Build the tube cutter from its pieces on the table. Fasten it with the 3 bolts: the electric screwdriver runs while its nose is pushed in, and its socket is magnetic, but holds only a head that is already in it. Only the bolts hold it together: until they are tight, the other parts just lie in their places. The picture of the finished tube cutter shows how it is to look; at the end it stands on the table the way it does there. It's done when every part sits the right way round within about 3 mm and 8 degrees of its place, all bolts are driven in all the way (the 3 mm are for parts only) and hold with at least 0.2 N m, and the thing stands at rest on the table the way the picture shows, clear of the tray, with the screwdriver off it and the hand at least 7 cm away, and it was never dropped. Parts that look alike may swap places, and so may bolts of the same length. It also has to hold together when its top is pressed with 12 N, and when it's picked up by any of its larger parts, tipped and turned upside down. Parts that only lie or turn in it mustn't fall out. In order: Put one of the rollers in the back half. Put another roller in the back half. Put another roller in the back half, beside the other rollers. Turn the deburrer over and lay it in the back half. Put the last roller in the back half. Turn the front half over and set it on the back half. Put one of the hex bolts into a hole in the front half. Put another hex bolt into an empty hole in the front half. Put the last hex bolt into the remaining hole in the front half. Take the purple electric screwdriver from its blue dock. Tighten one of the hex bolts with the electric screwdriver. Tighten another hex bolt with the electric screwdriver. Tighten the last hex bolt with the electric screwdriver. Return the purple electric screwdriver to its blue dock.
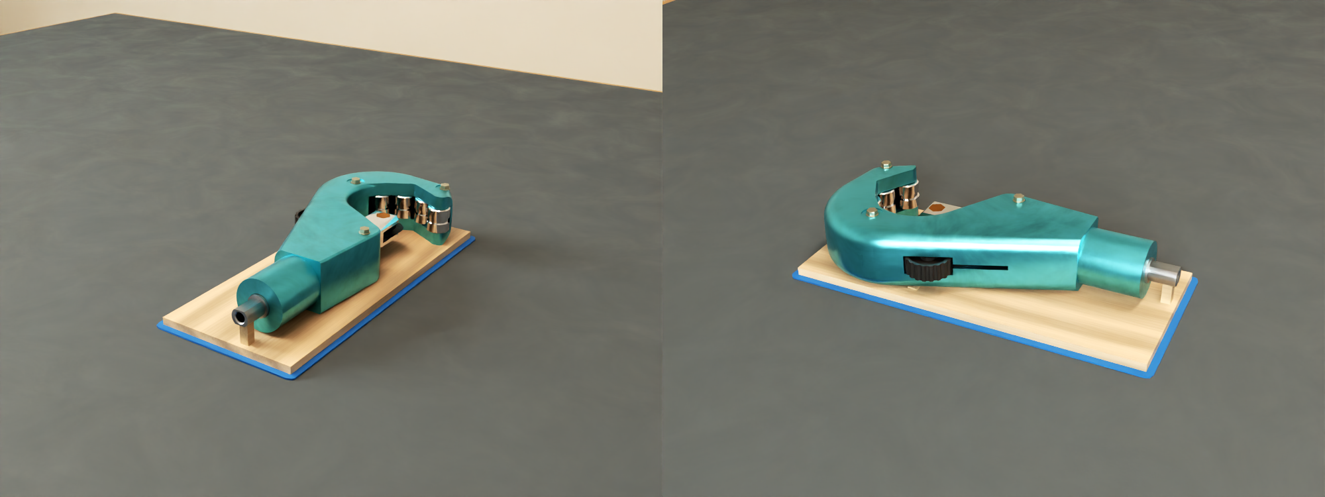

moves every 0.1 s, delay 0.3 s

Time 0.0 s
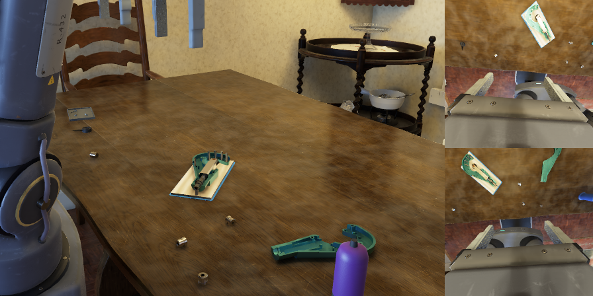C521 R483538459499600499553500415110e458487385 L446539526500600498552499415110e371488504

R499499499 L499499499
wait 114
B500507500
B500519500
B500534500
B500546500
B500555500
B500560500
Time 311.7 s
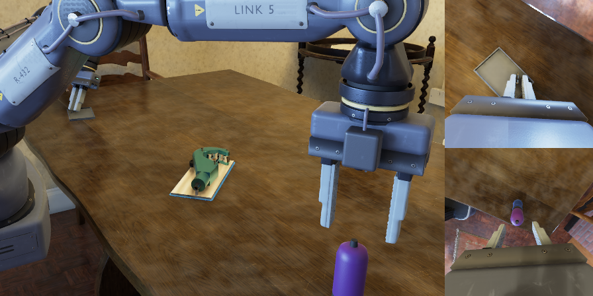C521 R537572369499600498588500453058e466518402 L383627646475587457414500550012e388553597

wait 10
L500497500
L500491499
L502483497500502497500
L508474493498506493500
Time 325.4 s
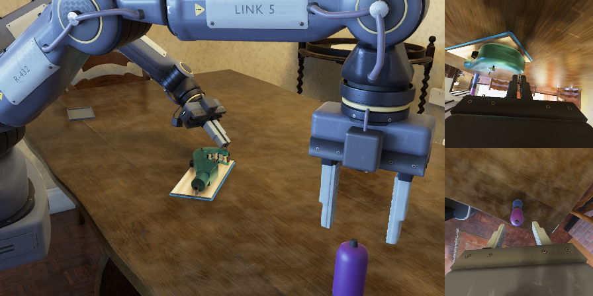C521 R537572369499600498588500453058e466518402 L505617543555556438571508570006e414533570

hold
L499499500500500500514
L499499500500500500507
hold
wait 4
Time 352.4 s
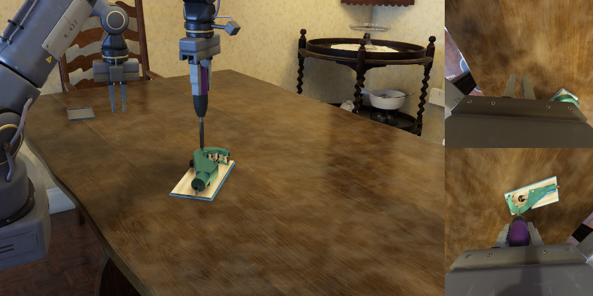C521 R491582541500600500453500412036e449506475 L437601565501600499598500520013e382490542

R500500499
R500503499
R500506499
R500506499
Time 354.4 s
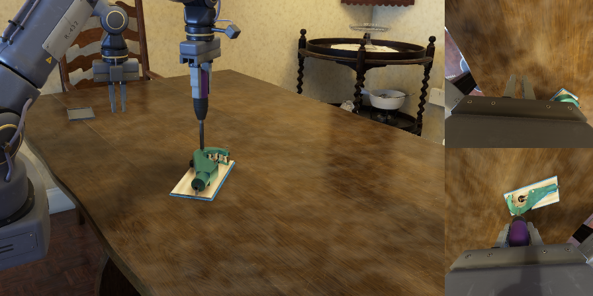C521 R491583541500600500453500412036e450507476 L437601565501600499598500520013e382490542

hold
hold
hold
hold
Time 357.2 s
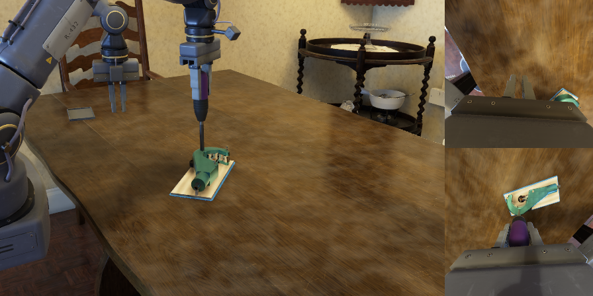C521 R491584541500600500453500412036e450507476 L437601565501600499598500520013e382490542

hold
hold
hold
hold
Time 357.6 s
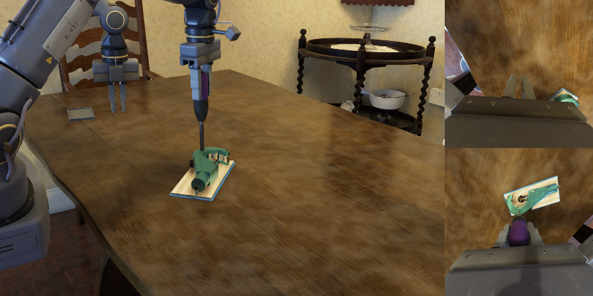C521 R491584541500600500453500412036e450507476 L437601565501600499598500520013e382490542

hold
hold
hold
hold
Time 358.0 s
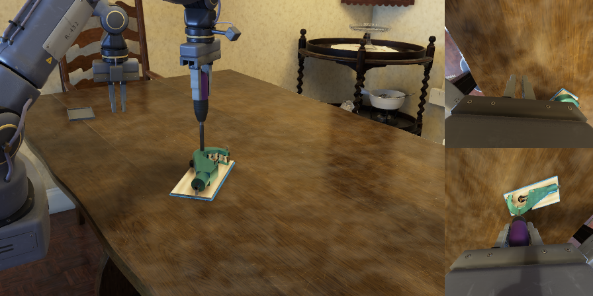C521 R491584541500600500453500412036e450507476 L437601565501600499598500520013e382491542

hold
hold
R499505500
hold
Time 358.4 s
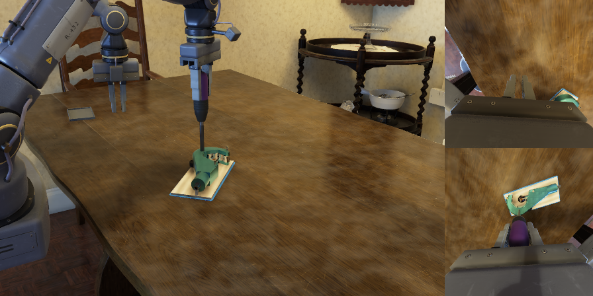C521 R491585541500600500453500412036e450507476 L437601565501600499598500520013e382490542

hold
R500505499
hold
hold
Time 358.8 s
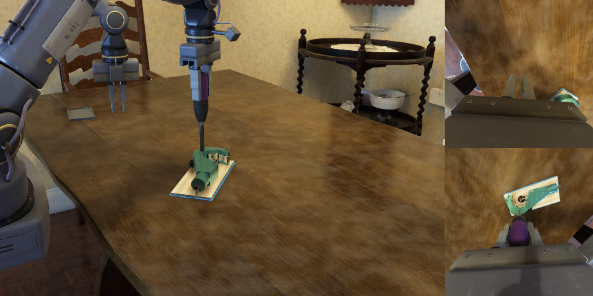C521 R491585541500600500453500412036e450507476 L437601565501600499598500520013e382490542

hold
hold
hold
hold
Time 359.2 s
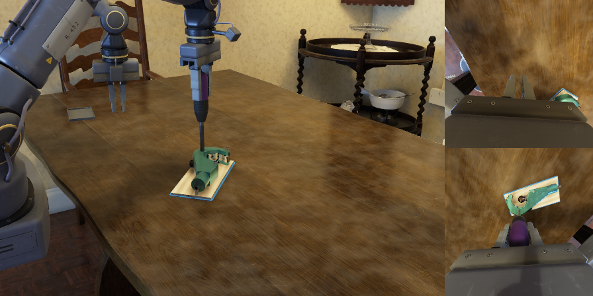C521 R491585541500600500453500412036e450507476 L437601565501600499598500520013e382490542

hold
hold
hold
hold
hold
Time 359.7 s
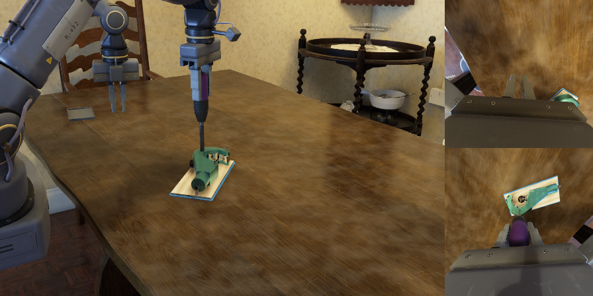C521 R491585541500600500453500412036e450507476 L437601565501600499598500520013e382490542

hold
hold
hold
hold
hold
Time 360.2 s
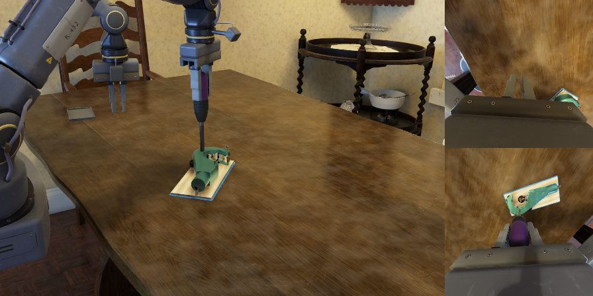C521 R491585541500600500453500412036e450507476 L437601565501600499598500520013e382490542

hold
hold
hold
hold
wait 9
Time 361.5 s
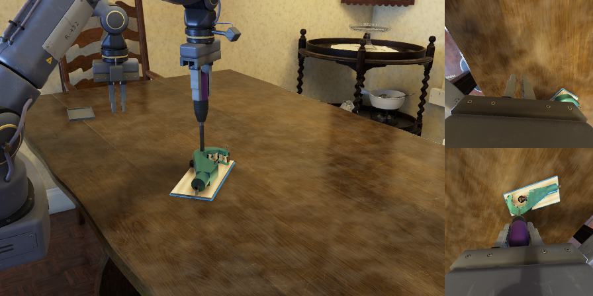C521 R491585541500600500453500412036e450507476 L437601565501600499598500520013e382490542

hold
R500501500
R500495500
R501485497501497499500
R503476492501492499500
R510473479501484499500
R515481467500477500500
R517490461500475500500
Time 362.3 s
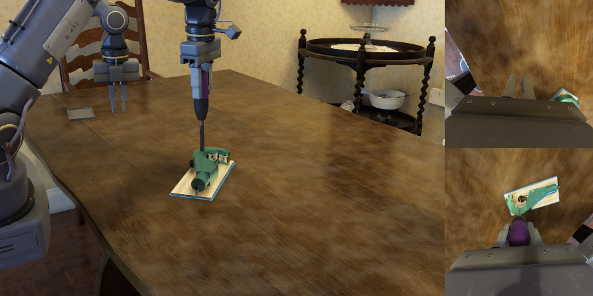C521 R491583541500600500455500411036e450506475 L437602565501600499598500520013e382491542

R514495465500477500500
R511502473500481499500
R508508483500486500500
R504509491500491500500
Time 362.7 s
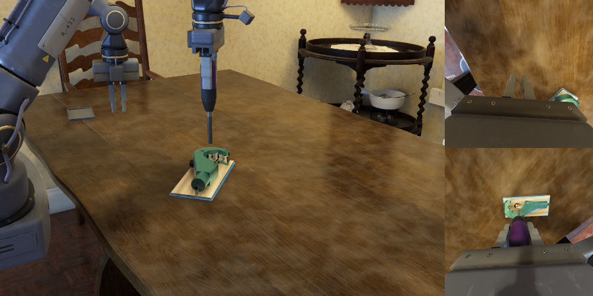C521 R497575527501600501486501401036e452501462 L437601564501600499598500520013e382490542

R501507496
R499503499
R499501499
hold
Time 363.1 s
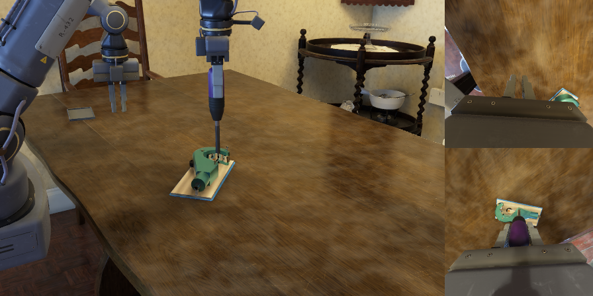C521 R500578521501600501504501400036e453501459 L437601565501600499598500520013e382490542

hold
hold
hold
hold
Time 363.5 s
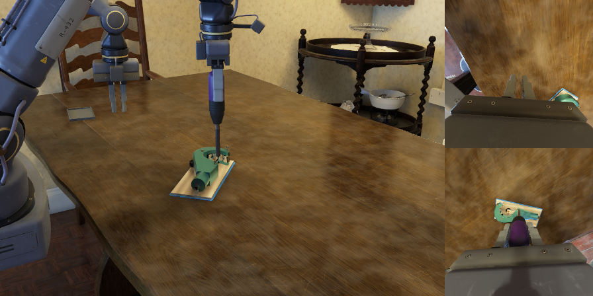C521 R500579521501600501504501400036e453501459 L437601565501600499598500520013e382490542

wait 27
R498499499
R497501499499500500500
R496502499
R495502500499500500500
R496502499
R497503499
R499504499
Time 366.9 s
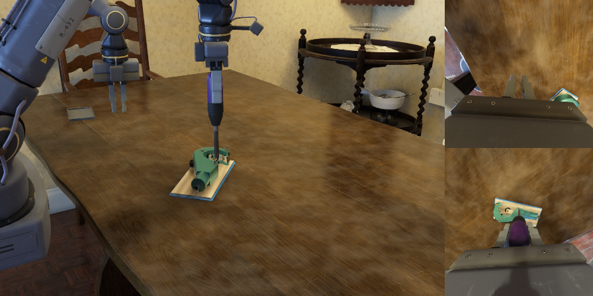C521 R499580521501600500504500400036e453501459 L437601565501600499598500520013e382490542

R499504500
R499498499
hold
hold
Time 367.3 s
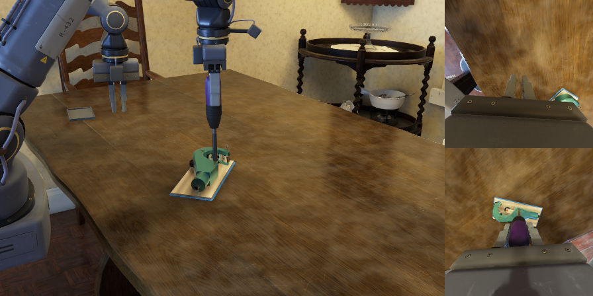C521 R499582521501600500504500400036e453501459 L437601564501600499598500520013e382490542

hold
hold
hold
hold
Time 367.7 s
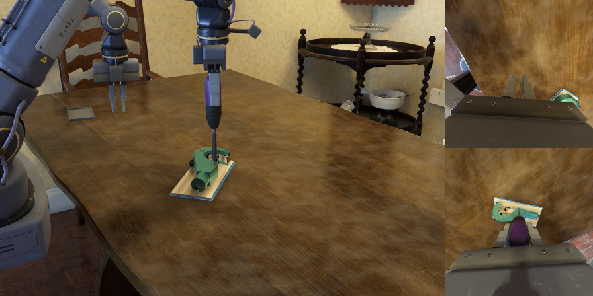C521 R499582521500600500504500400036e453501459 L437601565501600499598500520013e382490542

R500499500
R500501500
R500504499
R499505499
R499506499
hold
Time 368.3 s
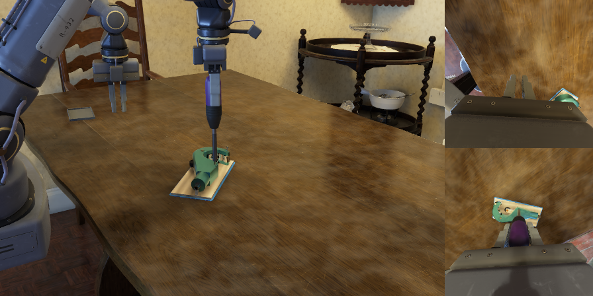C521 R499582521500600500504500400036e453501459 L437601565501600499598500520013e382490542

R500504499
hold
R500504499
hold
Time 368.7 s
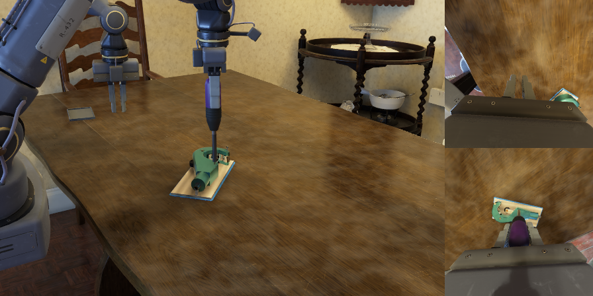C521 R499583521500600500504500400036e454501460 L437601564501600499598500520013e382490542

R500504499
hold
R500504499
hold
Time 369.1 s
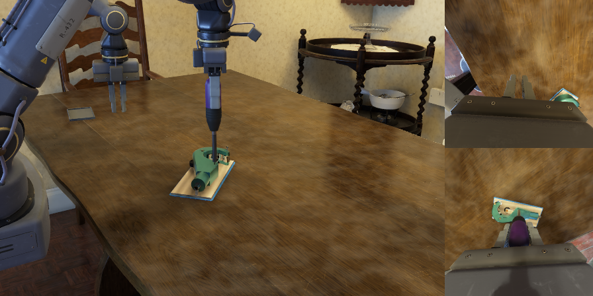C521 R499583521500600500504500400036e454501460 L437601564501600499598500520013e382490542

R500505499
hold
R500504499
hold
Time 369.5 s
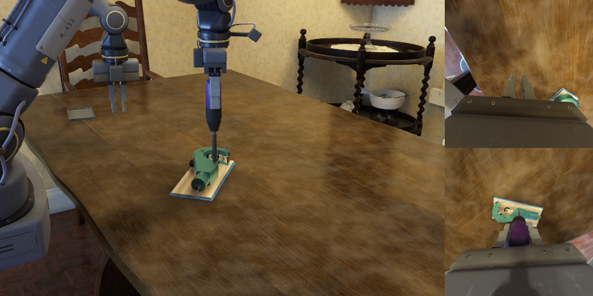C521 R499583521500600500504500400036e454501460 L437601564501600499598500520013e382490542

hold
R499504499
hold
hold
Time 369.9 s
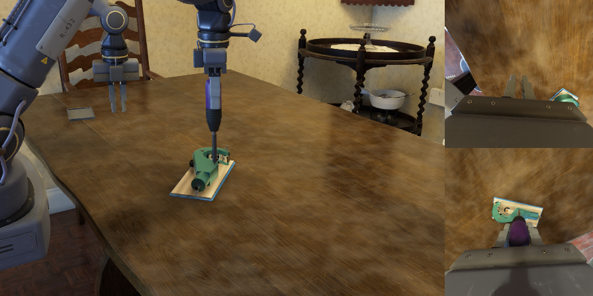C521 R499584521500600500504500400036e454502460 L437601565501600499598500520013e382491542

R500504499
hold
R500505499
hold
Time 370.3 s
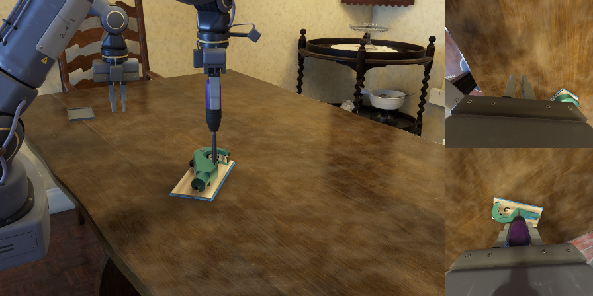C521 R499584521500600500504500400036e454501460 L437601564501600499598500520013e382491542

R500504499
hold
hold
hold
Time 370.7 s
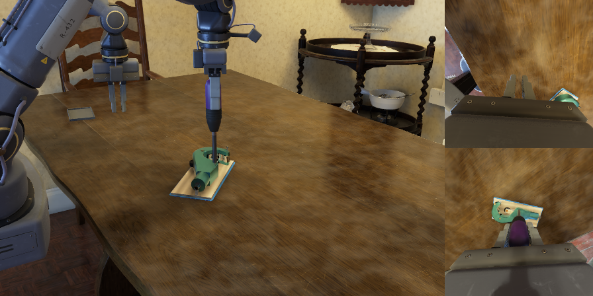C521 R499584521500600500504500400036e454502460 L437601564501600499598500520013e382490542

R499504499
hold
R500505499
R500504499
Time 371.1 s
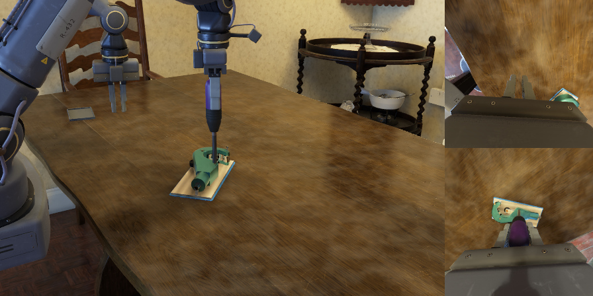C521 R499584521500600500504500400036e454502460 L437601565501600499598500520013e382491542

hold
hold
R500504499
hold
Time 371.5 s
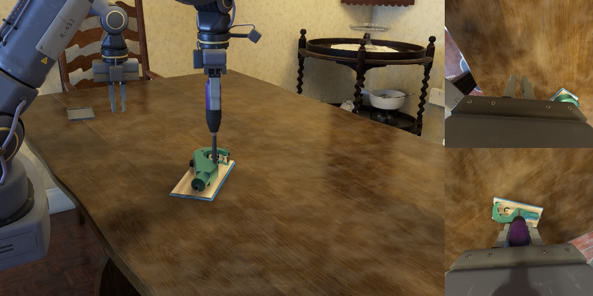C521 R499584521500600500504500400036e454502460 L437601565501600499598500520013e382491542

R500505499
hold
hold
R500504499
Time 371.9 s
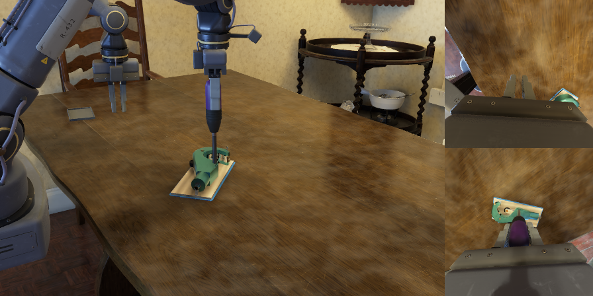C521 R499584521500600500504500400036e454502460 L437601565501600499598500520013e382490542

hold
hold
R499504499
hold
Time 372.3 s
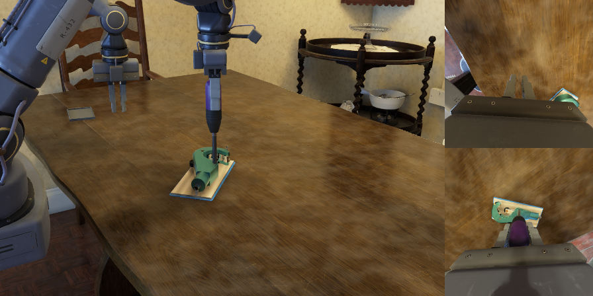C521 R499584521500600500504500400036e454502460 L437601565501600499598500520013e382491542

hold
R500505499
hold
R500504499
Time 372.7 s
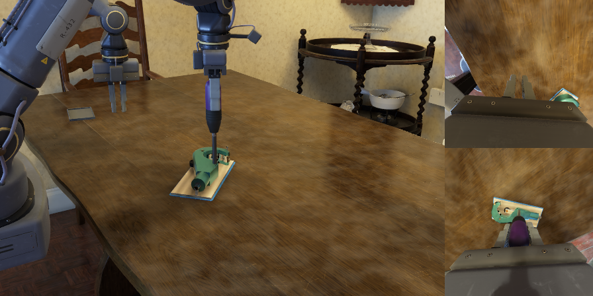C521 R499584521500600500504500400036e454502460 L437601564501600499598500520013e382490542

hold
hold
hold
R500504499
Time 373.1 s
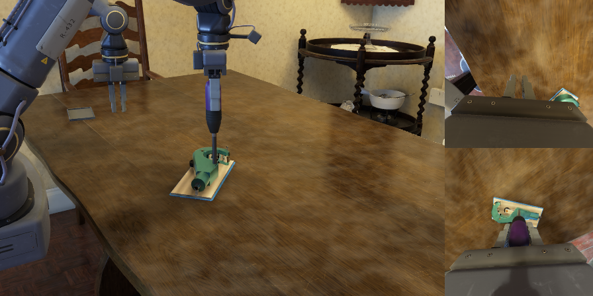C521 R499584521500600500504500400036e454502460 L437601564501600499598500520013e382490542

R500505499
hold
hold
hold
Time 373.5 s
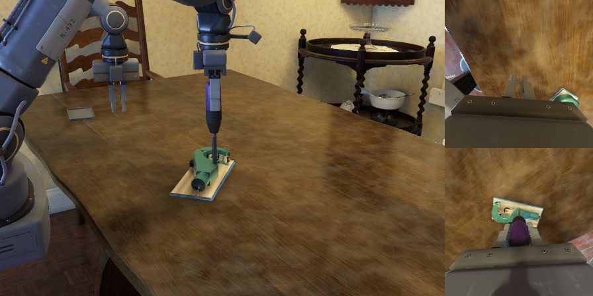C521 R499585521500600500504500400036e454502460 L437601565501600499598500520013e382490542

hold
hold
hold
hold
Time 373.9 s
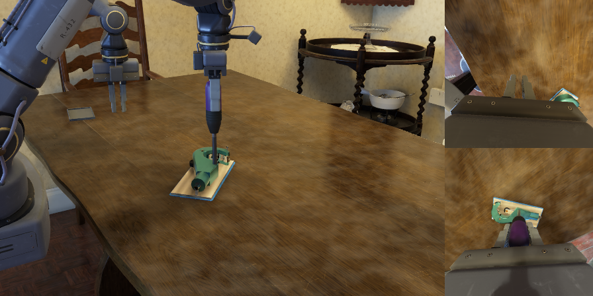C521 R499585521500600500504500400036e454502460 L437601565501600499598500520013e382491542

hold
hold
hold
Re487496513
